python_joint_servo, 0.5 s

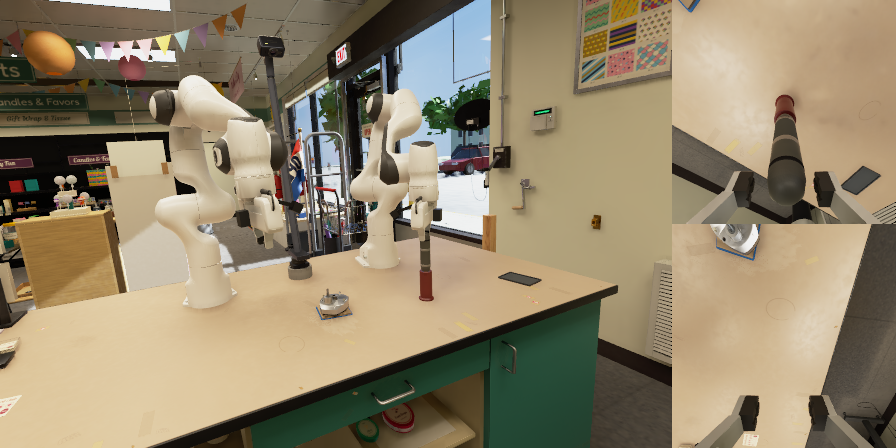R joints 4 -9 11 136 5 53 -85, 521 -229 1050, 0 4 -100, 99 12 0, 42. L joints 56 -18 -47 152 -20 43 -115, 462 284 976, 0 0 -100, -64 77 0, 50. Camera 1318 -375 1227, -91 38 -18, 40 91 -7
right.servo_j([0.065, -0.162, 0.197, 2.370, 0.080, 0.921, -1.482])
right.gripper.move(0.042)
left.servo_j([0.973, -0.322, -0.816, 2.647, -0.342, 0.749, -2.006])
left.gripper.move(0.050)

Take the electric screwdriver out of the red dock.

right.servo_j([0.064, -0.162, 0.200, 2.370, 0.072, 0.921, -1.472])
left.servo_j([0.994, -0.262, -0.845, 2.668, -0.312, 0.674, -2.031])
